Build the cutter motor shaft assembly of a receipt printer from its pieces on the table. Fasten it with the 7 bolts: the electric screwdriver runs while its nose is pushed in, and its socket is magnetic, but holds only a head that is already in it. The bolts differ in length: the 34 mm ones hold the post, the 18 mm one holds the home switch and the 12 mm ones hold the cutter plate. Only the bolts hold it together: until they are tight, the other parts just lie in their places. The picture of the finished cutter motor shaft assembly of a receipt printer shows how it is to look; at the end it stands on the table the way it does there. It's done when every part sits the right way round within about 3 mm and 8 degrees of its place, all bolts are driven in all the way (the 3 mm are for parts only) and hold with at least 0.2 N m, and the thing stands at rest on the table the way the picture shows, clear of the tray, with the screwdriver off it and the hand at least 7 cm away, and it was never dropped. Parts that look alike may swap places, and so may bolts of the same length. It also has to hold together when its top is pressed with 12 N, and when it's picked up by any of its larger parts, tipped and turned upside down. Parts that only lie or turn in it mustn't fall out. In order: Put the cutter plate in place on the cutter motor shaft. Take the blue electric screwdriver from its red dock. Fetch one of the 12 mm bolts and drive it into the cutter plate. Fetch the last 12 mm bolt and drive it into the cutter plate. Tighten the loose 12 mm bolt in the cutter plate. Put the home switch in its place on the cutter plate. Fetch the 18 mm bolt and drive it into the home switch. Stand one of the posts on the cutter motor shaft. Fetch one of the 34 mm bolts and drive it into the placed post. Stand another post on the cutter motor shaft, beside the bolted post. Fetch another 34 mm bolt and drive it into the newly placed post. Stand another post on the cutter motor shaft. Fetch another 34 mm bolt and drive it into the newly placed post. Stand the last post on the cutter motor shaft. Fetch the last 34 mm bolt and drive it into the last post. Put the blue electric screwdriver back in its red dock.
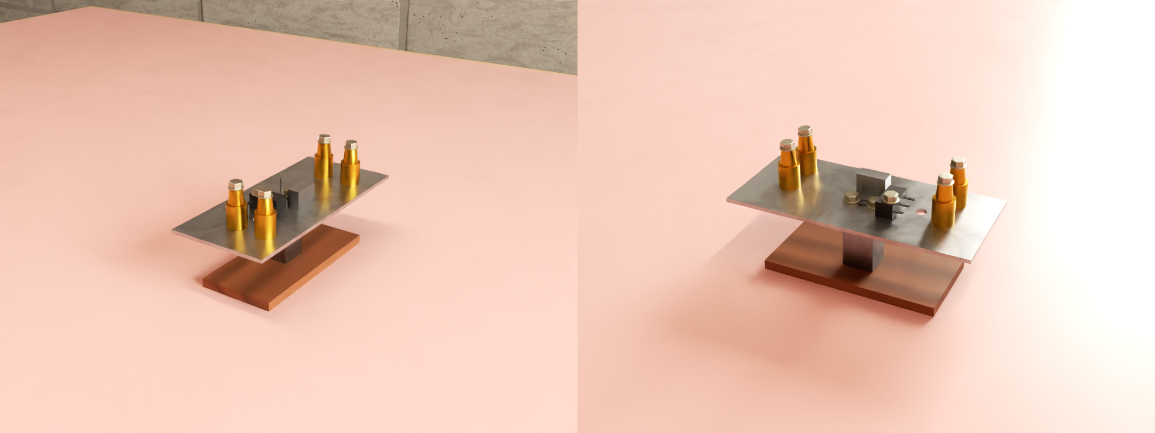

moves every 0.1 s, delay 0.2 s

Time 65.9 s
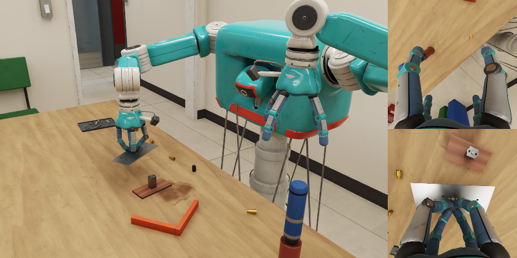C522 R452614489501600501403501475009t500487621i512500623m500509623r491500621e447561563 L547566414500600500446500584126t500573623i573500623m500427623r427500623e611537392

R513496484499512500500i467503474m501468472r526503480
R508499491500507500500i467503474m501468472r526503480
R504500497i467503474m501467472r526503480
Ri467503474m501467472r526503480
R501498501499500500500i467503474m501467472r526503480
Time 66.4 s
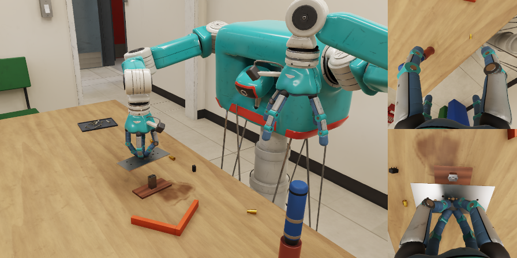C522 R460613479500600501400500499009t500487621i512500623m500509623r491500621e452562551 L547566414500600500446500584126t500573623i573500623m500427623r427500623e611537392

Ri467503474r526503480
Ri467503474m501467471r526503480
Ri467503474m501467471r526503480
Ri467503473m501467471r526503480
Ri467503473m501467471r526503480
Ri467503473m501467471r526503480
Rt500517489i467503473m501467471r526503480
Ri467503473m501467471r526503480
Ri467503473m501467471r526503480
Ri467503473m501467471r525504480
Ri467503473m501467471r525504480
Ri467503473m501467470r525504480
Ri467503473m501467470r525504480
Ri467503473m501467470r525504480
Ri467503473m501467470r525504480
Ri467503473m501467470r525504480
Ri467503473m501467470r525504480
Ri467503473m501467470r525504480
Ri467504473m501467470r525504480
Ri467504473m501467470r525504480
Ri467504473m501467470r525504480
Rt500517490i467504473m501467470r525504481
Ri467504473m501467470r525504481
Ri467504473m501467470r525504481
Ri467504473m501467470r525504481
Ri467504473m501467470r525504481
Ri467504473m501467470r525504481
Ri467504473m501467470r525504481
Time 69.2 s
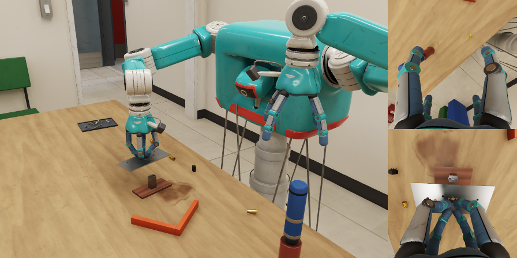C522 R460613479500600500400500499009t500487621i512500623m500509622r491500621e452562551 L547566414500600500446500584126t500573623i573500623m500427623r427500623e611537392

Ri467504473m501467470r525504481
R503499498i467504473m501467470r525504481
R508504492500500501500i467504473m501467470r525504481
R511508489500500502500i467504473m501467470r525504481
R511510489500500502500i467504473m501467470r525504481
R508509492t500516490i467504473m501467470r525504481
R504507496i467504473m501467470r525504481
R501505500i467504473m501467469r525504481
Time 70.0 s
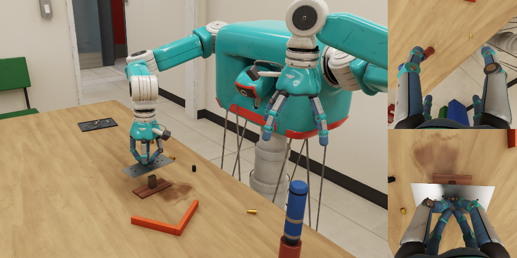C522 R463617475498600501400498499009t500487621i512500623m500509622r491500621e455564547 L547566414500600500446500584126t500573623i573500623m500427623r427500623e611537392

R501504501i467504473m501467469r525504481
R501504501i467504473m501467469r525504481
R502506501i467504473m501467469r525504481
R502507502i467504473m501467470r525504481
R502507502t500515491i467504473m501467470r525505481
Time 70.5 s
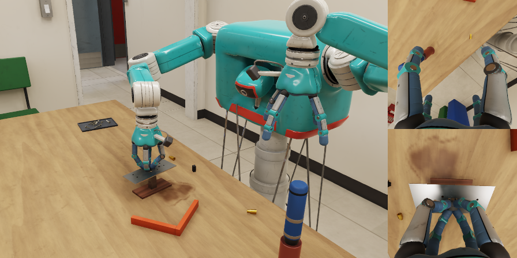C522 R464620474498600500400498499008t500488621i512500623m500509622r491500621e456566546 L547565414500600500446500584126t500573623i573500623m500427623r427500623e611537392

Ri467504473m501467469r525505481
R502508502i467504473m501467469r525505481
R503509502i467504473m501467469r525505481
Rt500518488i468500475m500469475r527500478
R503510502
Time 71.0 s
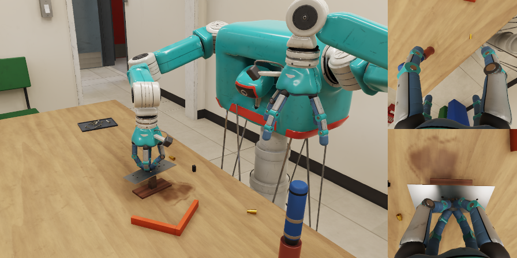C522 R464621474498600499400498500008t500488621i511500622m500509622r491500621e456566546 L547566414500600500446500584126t500573623i573500623m500427623r427500623e611537392

hold
R503511502t500509495i482500490m500482489r515500491
Rt500499500i500500501m500499500r501500500
Rt500498501i501500501m500501500r499500500
R503509501t500496501i503500501m500501499r499500499
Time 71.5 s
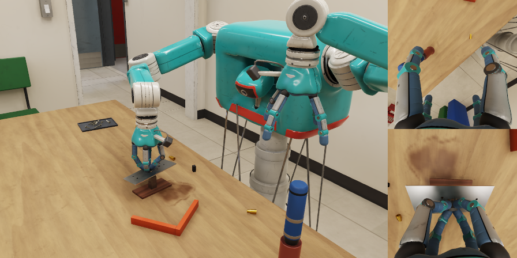C522 R464621474498600499400498500008t500489620i511500622m500510623r491500621e456566546 L547566414500600500446500584126t500573623i573500623m500427623r427500623e611537392

Rt500495501i504500500m500500497r499500498
Rt500496501i505500500m500503499r497500499
Rt500498501i507500501r497500500
Rt500498501i507500501
R501498500
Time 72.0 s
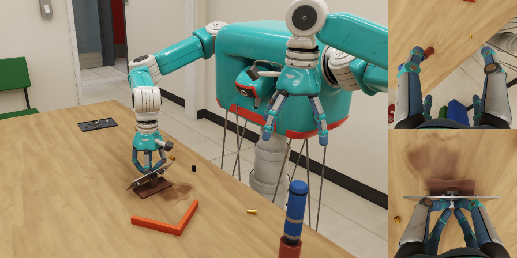C522 R464624474498600500400498499014t500486620i512500621m500513622r487500621e457568546 L547566414500600500446500584126t500573623i573500623m500427623r427500623e611538392

R501496500i507500502
R501494500t500499501
R500493500t500501500
R500494500i505500502
R501496500t500502500i504500502
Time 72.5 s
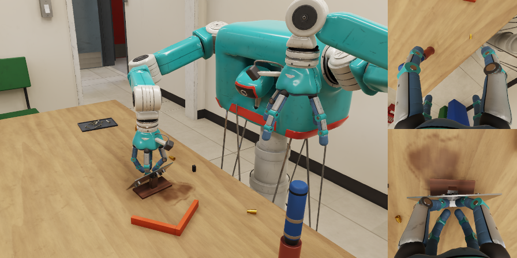C522 R465623474498600500400498499018t500484621i517500622m500515623r486500621e457567546 L547566414500600500446500584126t500573623i573500623m500427623r427500623e611537392

hold
hold
Ri502500501
Rt500499500i501500501
hold
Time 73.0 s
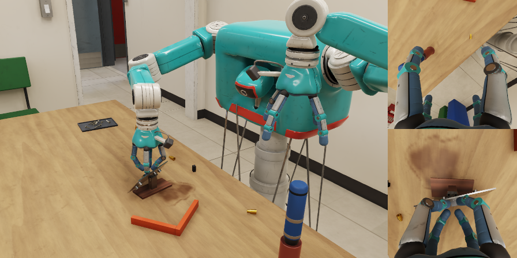C522 R464622474498600501400498499015t500487621i519500623m500515623r486500621e457567546 L547566414500600500446500584126t500573623i573500623m500427623r427500623e611537392

Ri500500501
hold
Rt500498501
Ri500500499
hold
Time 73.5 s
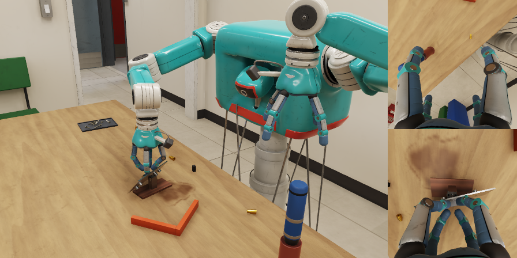C522 R464621474498600500400498499015t500487620i518500624m500515623r486500621e457567546 L547566414500600500446500584126t500573623i573500623m500427623r427500623e611537392

hold
hold
hold
Rt500498501i501500501
hold
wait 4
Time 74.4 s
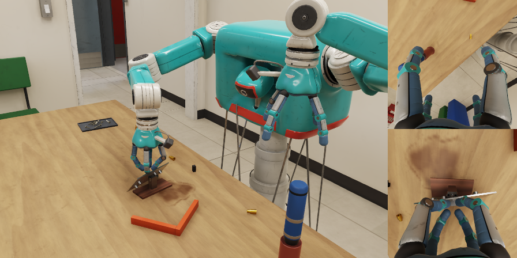C522 R464622474498600500400498499016t500486620i517500622m500515623r486500621e457567546 L547566414500600500446500584126t500573623i573500623m500427623r427500623e611537392

hold
hold
Rt500498500
hold
hold
hold
Rt500499501
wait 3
Rt500499500
Rt500499500
Rt500501500
hold
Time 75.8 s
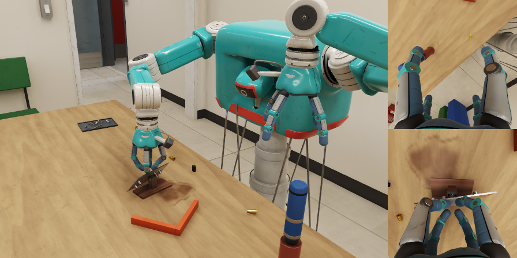C522 R464622474498600500400498499016t500486620i517500623m500515623r486500621e457567546 L547566414500600500446500584126t500573623i573500623m500427623r427500623e611537392

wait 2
Rt500499500
Ri502500501
hold
Rt500499501
hold
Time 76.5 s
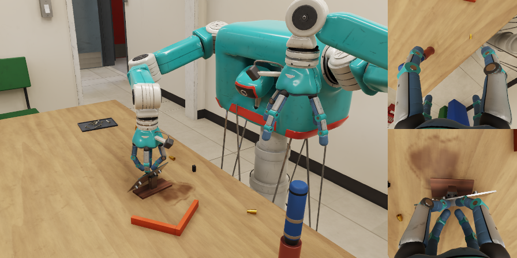C522 R464622474498600500400498499015t500486620i517500623m500515623r486500621e457567546 L547566414500600500446500584126t500573623i573500623m500427623r427500623e611537392

hold
Rt500499501
hold
hold
Rt500498500
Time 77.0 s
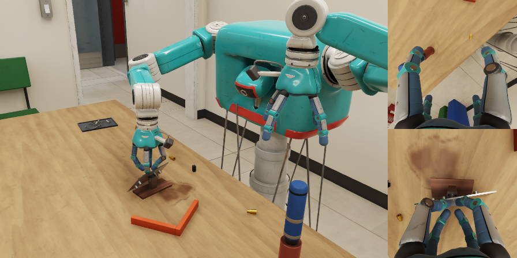C522 R464622474498600500400498499015t500486621i517500623m500515623r486500621e457567546 L547566414500600500446500584126t500573623i573500623m500427623r427500623e611537392

hold
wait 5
Rt500498501
hold
hold
hold
